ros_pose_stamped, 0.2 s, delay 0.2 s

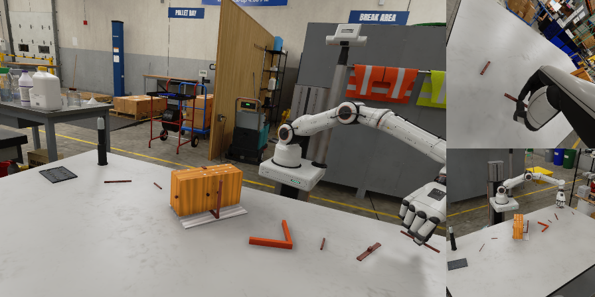R 468 608 36, -2 -7 -100, 92 -40 1, 0, tips 24 53 154, 26 76 157, 10 62 96, -14 59 85, -30 57 77. Base. Camera 1416 439 503, -80 -52 -30, -56 82 10
pose: {position: {x: 0.4681, y: 0.6079, z: 0.0363}, orientation: {x: 0.835, y: 0.549, z: -0.028, w: 0.021}}
gripper: {position: 0.0000}
thumb: {thumb_x: 0.0240, thumb_y: 0.0531, thumb_z: 0.1545}
index: {index_x: 0.0262, index_y: 0.0763, index_z: 0.1571}
middle: {middle_x: 0.0095, middle_y: 0.0619, middle_z: 0.0959}
ring: {ring_x: -0.0143, ring_y: 0.0590, ring_z: 0.0850}
little: {little_x: -0.0304, little_y: 0.0573, little_z: 0.0774}
base: {forward: 0.0000, left: 0.0000, turn_left: 0.000}

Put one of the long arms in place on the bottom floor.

pose: {position: {x: 0.5104, y: 0.5503, z: 0.0665}, orientation: {x: 0.758, y: 0.644, z: -0.097, w: 0.039}}
thumb: {thumb_x: 0.0245, thumb_y: 0.0560, thumb_z: 0.1531}
index: {index_x: 0.0264, index_y: 0.0736, index_z: 0.1558}
middle: {middle_x: 0.0094, middle_y: 0.0618, middle_z: 0.0965}
ring: {ring_x: -0.0145, ring_y: 0.0595, ring_z: 0.0848}
little: {little_x: -0.0297, little_y: 0.0569, little_z: 0.0774}
base: {forward: 0.0001, left: -0.0002, turn_left: 0.000}
